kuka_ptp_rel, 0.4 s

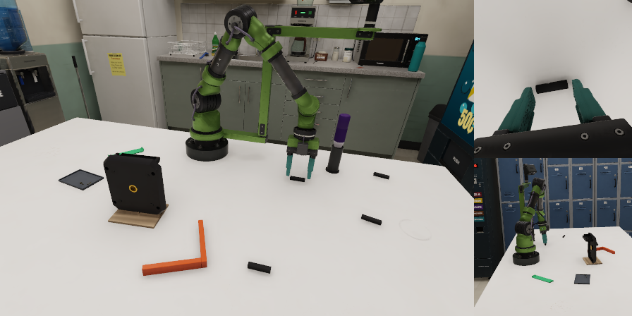R joints -54 30 28 116 -45 46 92, 110 368 31, 12 1 -99, 0 100 1, 57. Camera 877 353 468, -86 -22 -47, -26 96 3

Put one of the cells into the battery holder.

PTP_REL {A1 0.46, A2 1.29, A3 0.03, A4 -0.40, A5 0.63, A6 -0.42, A7 -0.75}
